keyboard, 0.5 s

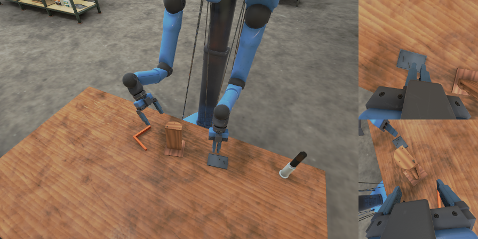R -139 736 650, 47 80 -37, -62 0 -79, 94. L 189 852 519, -3 94 -35, -99 2 16, 12. Base. Camera 1724, -1 76 65, 100 1 0

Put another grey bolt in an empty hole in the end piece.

L> d37 f55 s6 i16 q17 j1
